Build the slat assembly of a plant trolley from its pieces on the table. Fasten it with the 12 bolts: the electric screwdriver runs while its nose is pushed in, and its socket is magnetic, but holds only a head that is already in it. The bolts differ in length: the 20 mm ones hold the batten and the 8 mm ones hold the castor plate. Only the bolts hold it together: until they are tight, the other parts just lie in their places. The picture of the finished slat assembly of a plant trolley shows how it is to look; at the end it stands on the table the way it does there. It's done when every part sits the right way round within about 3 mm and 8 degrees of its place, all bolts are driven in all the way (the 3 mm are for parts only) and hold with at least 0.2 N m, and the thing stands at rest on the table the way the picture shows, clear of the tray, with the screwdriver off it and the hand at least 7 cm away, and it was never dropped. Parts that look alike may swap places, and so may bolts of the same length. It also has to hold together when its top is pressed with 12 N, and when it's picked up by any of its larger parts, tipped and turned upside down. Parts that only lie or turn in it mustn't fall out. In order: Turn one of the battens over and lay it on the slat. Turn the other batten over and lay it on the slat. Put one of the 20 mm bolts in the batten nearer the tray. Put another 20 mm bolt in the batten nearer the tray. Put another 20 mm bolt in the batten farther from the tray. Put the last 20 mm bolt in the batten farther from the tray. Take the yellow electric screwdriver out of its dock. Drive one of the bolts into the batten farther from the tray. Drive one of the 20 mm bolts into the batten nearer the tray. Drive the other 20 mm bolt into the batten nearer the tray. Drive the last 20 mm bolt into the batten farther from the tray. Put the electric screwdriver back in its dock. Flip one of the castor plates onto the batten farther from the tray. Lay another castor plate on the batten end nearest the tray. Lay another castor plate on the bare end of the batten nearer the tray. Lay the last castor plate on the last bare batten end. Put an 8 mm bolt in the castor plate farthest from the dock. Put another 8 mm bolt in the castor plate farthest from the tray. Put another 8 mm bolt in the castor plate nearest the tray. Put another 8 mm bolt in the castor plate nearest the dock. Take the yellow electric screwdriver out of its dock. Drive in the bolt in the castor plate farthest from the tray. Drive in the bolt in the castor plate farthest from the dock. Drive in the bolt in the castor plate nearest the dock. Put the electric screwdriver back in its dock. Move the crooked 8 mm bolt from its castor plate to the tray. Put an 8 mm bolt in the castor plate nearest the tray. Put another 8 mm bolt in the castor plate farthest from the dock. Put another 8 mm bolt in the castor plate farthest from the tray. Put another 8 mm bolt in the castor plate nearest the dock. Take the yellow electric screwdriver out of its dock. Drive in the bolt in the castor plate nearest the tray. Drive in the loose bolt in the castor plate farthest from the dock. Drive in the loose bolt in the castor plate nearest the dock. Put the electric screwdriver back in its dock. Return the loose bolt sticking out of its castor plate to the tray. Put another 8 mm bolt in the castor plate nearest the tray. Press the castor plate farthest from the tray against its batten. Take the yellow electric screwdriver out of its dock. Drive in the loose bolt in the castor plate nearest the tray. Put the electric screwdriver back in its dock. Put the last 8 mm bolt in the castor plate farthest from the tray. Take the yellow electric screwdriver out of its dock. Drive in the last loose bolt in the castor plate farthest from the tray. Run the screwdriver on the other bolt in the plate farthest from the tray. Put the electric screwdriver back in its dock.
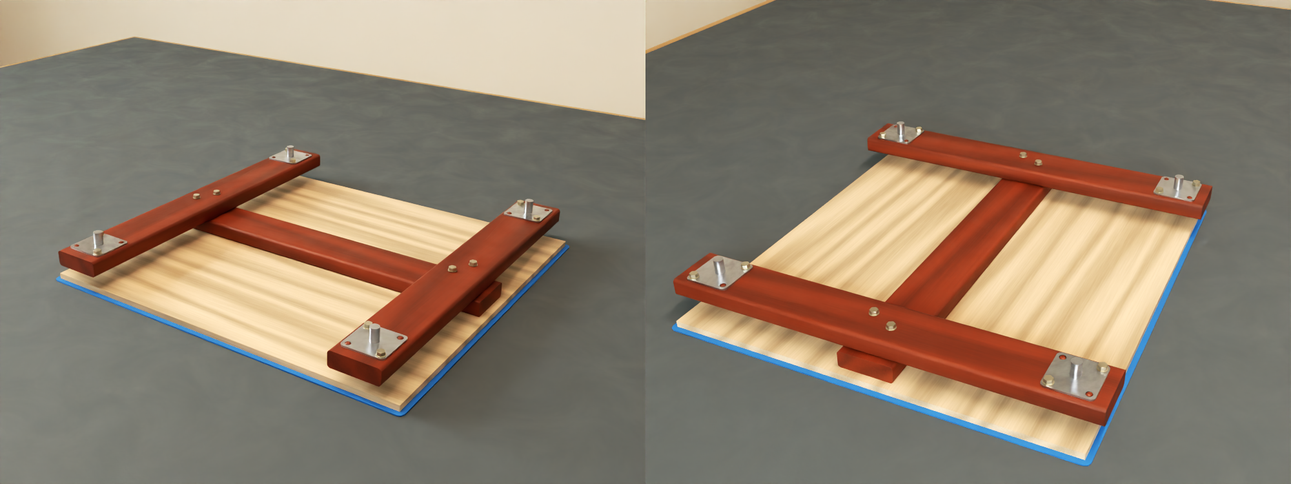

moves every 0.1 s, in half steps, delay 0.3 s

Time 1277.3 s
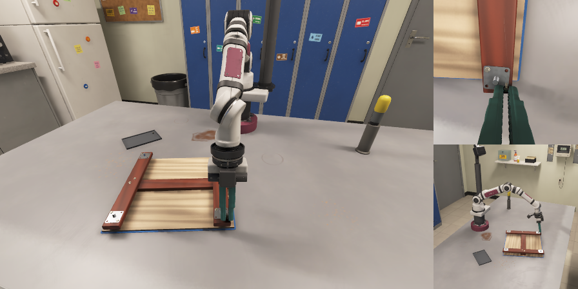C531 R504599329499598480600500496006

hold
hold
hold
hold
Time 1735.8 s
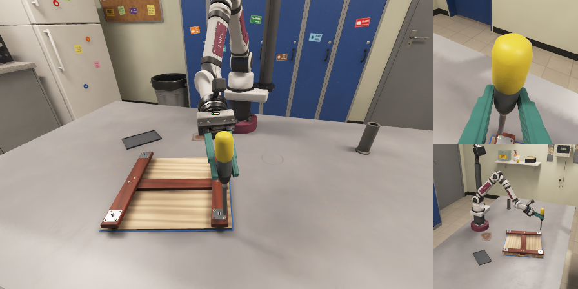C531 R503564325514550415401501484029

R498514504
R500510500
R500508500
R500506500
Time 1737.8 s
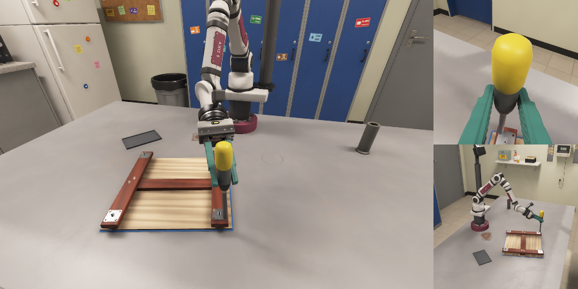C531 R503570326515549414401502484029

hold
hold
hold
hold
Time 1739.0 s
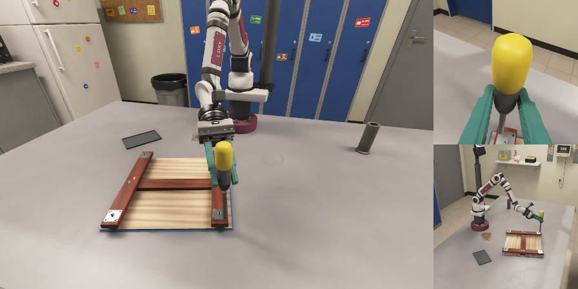C531 R503570326515549414401502484029

hold
hold
hold
hold
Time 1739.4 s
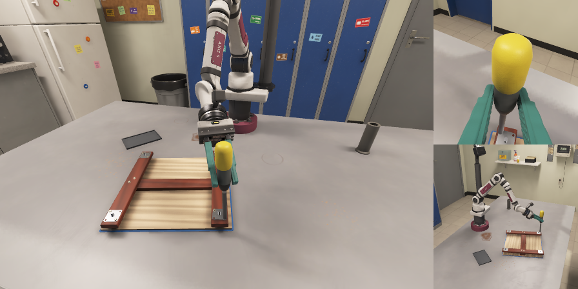C531 R503570326515549414401502484029

hold
hold
hold
hold
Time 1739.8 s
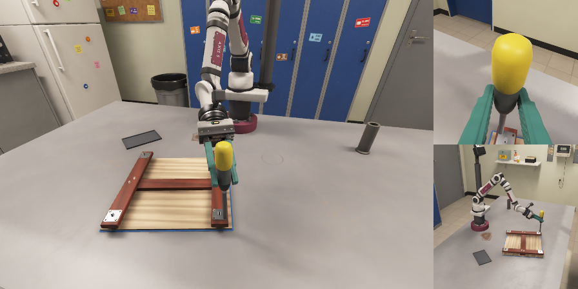C531 R503570326515549414401502484029

hold
hold
hold
hold
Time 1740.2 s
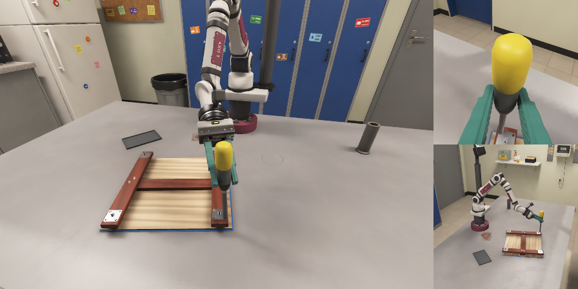C531 R503570326515549414401502484029

hold
hold
hold
hold
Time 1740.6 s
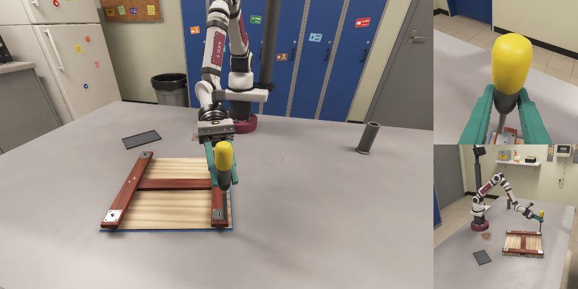C531 R503570326515549414401502484029

hold
hold
hold
hold
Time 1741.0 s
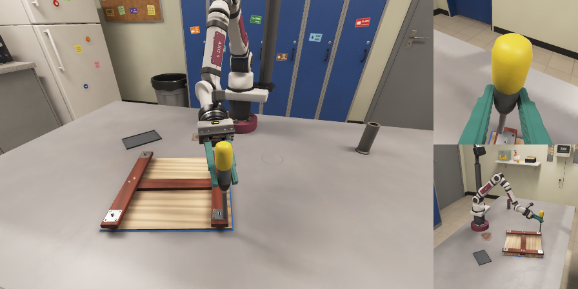C531 R503570326515549414401502484029

hold
hold
hold
hold
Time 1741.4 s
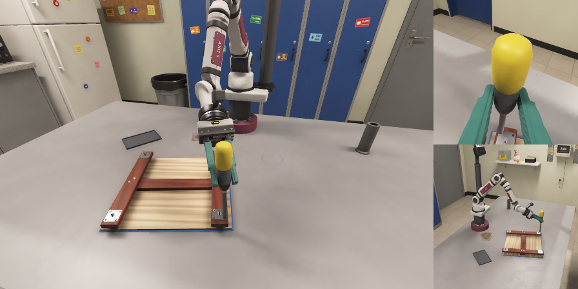C531 R503570326515549414401502484029

hold
hold
hold
hold
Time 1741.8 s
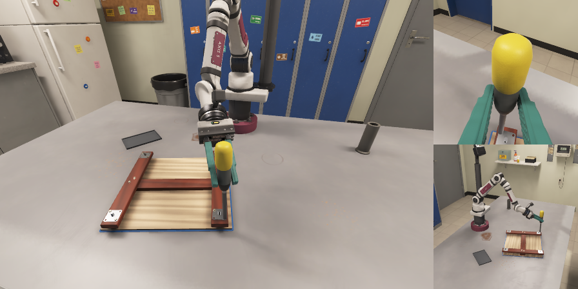C531 R503570326515549414401502484029

hold
hold
hold
hold
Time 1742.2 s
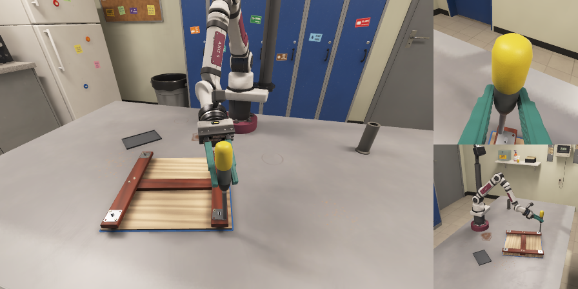C531 R503570326515549414401502484029

hold
hold
hold
hold
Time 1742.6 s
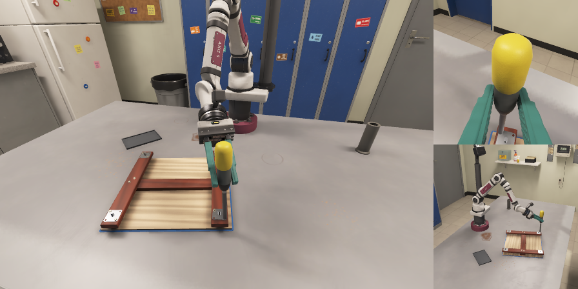C531 R503570326515549414401502484029

hold
hold
hold
hold
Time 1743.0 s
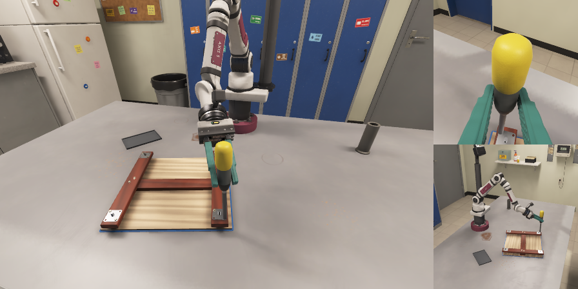C531 R503570326515549414401502484029

hold
hold
hold
hold
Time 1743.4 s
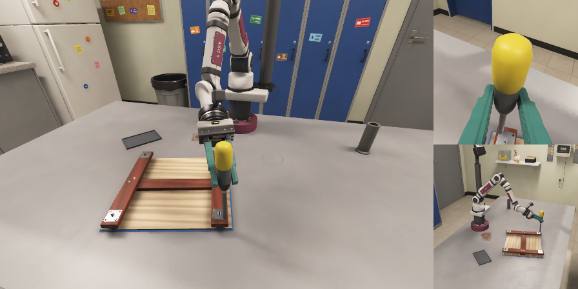C531 R503570326515549414401502484029

hold
hold
hold
hold
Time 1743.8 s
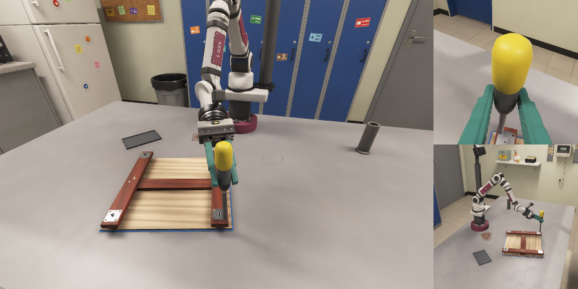C531 R503570326515549414401502484029

hold
hold
hold
hold
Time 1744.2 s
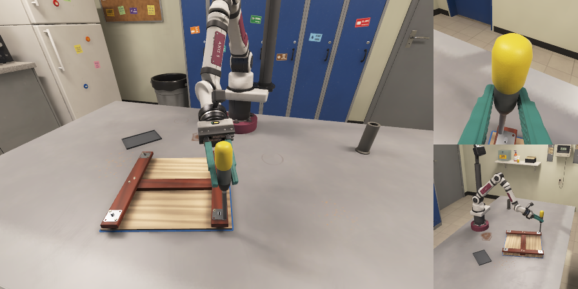C531 R503570326515549414401502484029

hold
hold
hold
hold
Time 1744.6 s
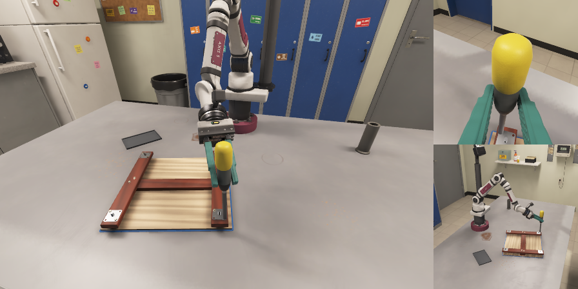C531 R503570326515549414401502484029

hold
hold
hold
R500504500
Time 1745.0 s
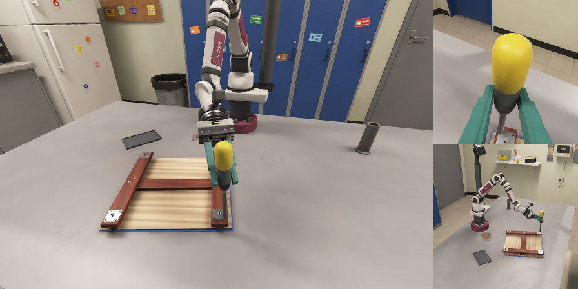C531 R503570326515549414401502484029

R500500500
R500496500
R500494502
hold
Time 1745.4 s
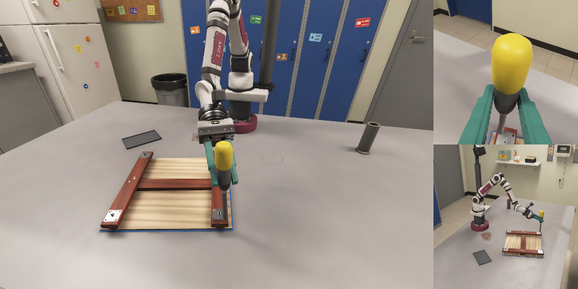C531 R503570326515549414401502484029

R498498500
R498502500
R498506500
R498508500
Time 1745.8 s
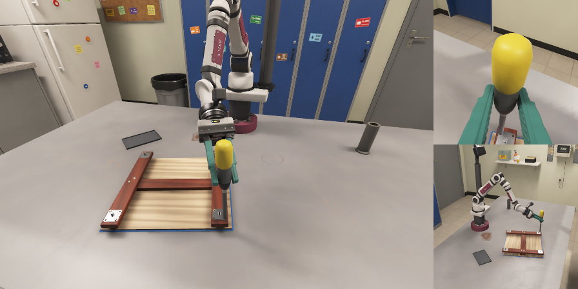C531 R503569326515550414401502484029

R498510500
hold
hold
hold
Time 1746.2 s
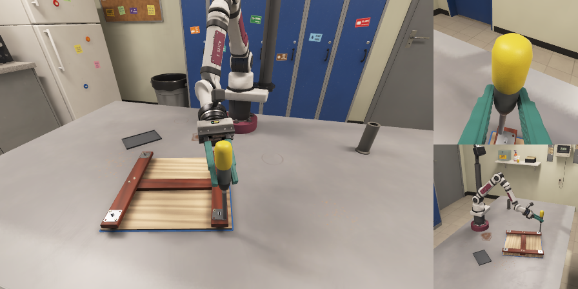C531 R503570326515549414401502484029

R498506500
hold
hold
hold
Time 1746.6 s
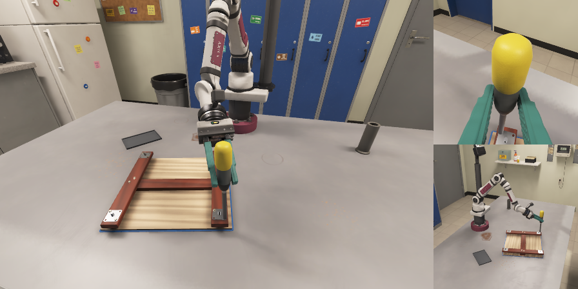C531 R503570326515549414401502484029

hold
hold
hold
hold
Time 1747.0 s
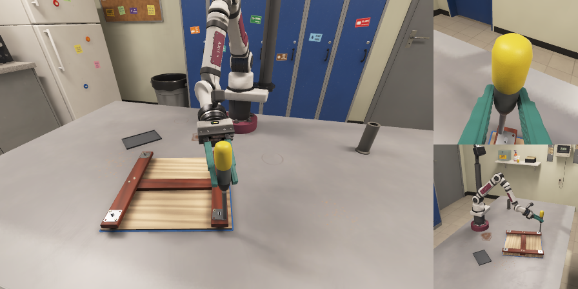C531 R503570326515549414401502484029

hold
hold
hold
hold
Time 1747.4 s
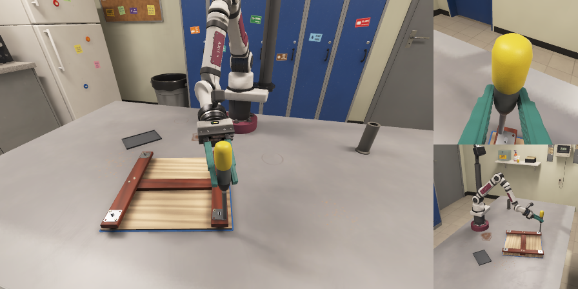C531 R503570326515549414401502484029

hold
hold
hold
hold
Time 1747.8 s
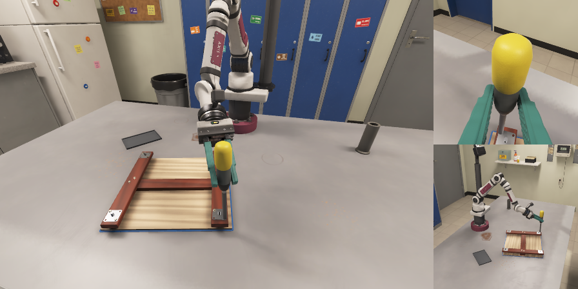C531 R503570326515549414401502484029

hold
hold
hold
hold
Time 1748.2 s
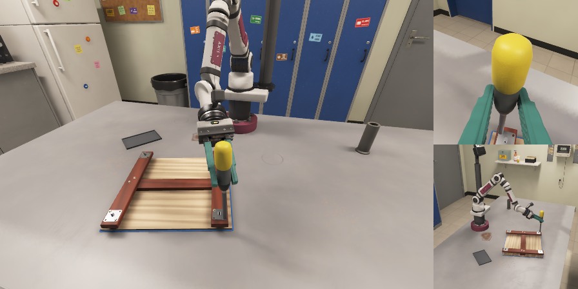C531 R503570326515549414401502484029

hold
hold
R498502500
R500498502
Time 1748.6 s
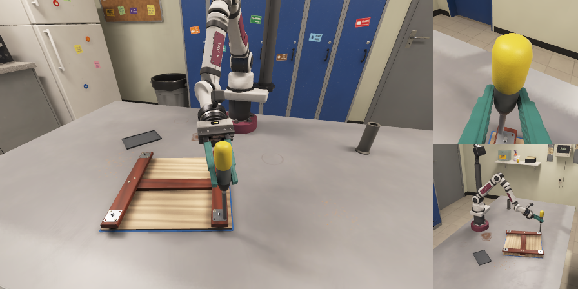C531 R503570326515549414401502484029

R500496502
R500496500
hold
R498498500
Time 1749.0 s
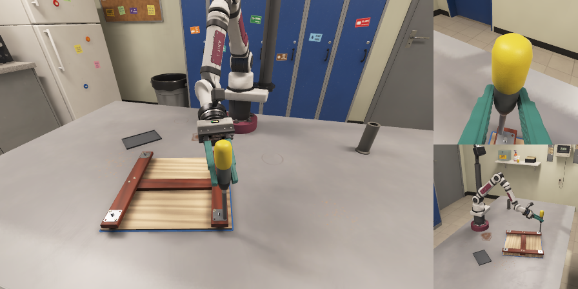C531 R503569326515549414401502484029

R498502502
R498506502
R500510502
R500510500
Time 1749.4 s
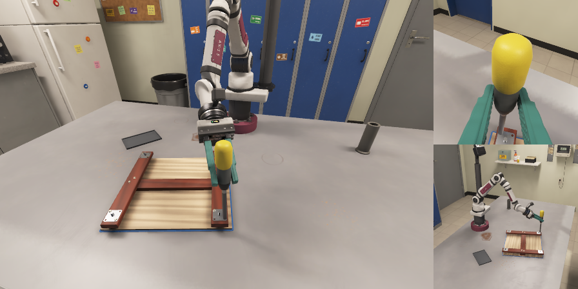C531 R503569326515550414401502484029

hold
hold
hold
hold
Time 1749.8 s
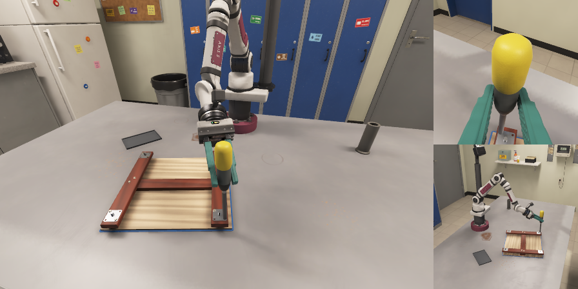C531 R503570326515549414401502484029

hold
hold
hold
hold
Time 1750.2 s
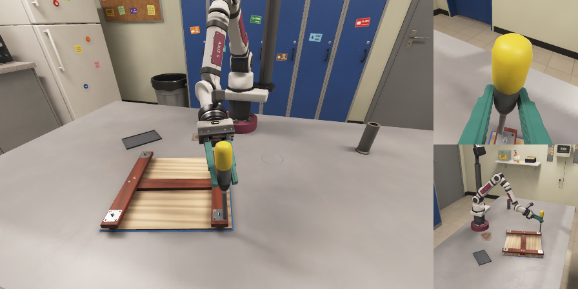C531 R503570326515549414401502484029

hold
hold
hold
hold
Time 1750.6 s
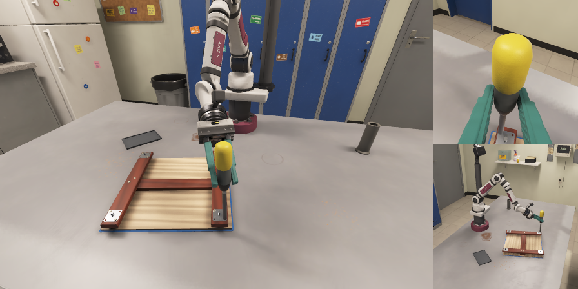C531 R503570326515549414401502484029

hold
hold
hold
hold
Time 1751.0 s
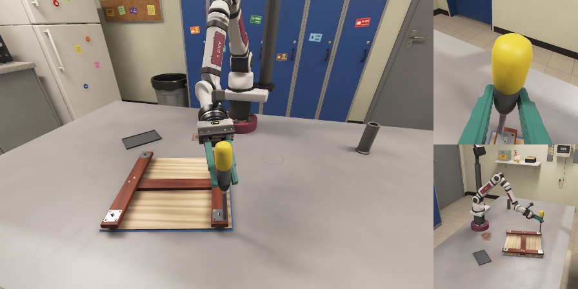C531 R503570326515549414401502484029

hold
hold
hold
hold
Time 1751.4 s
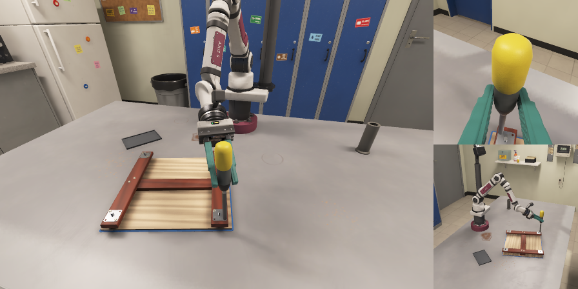C531 R503570326515549414401502484029

hold
hold
hold
hold
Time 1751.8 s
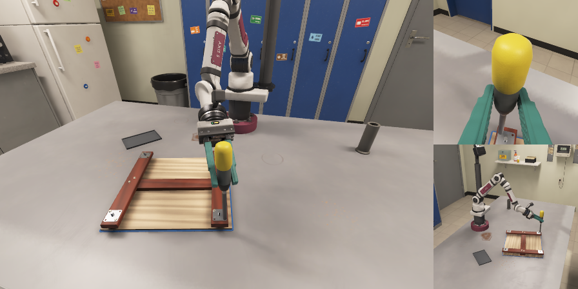C531 R503570326515549414401502484029

R500504500
R500500500
R500496500
R500492502
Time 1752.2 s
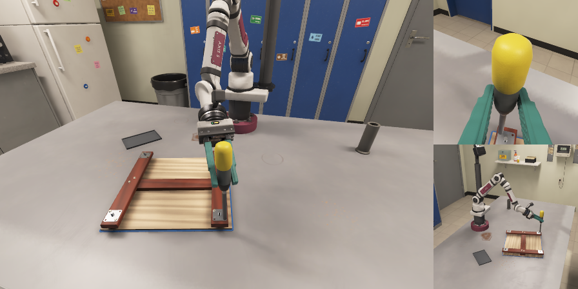C531 R503570326515549414401502484029

R500492500
R500496500
R500504500
R500508500
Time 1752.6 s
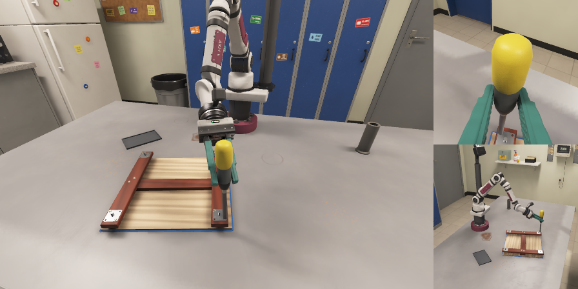C531 R503569326514550414401502484029

R500512502
R498508502
R498508500
hold
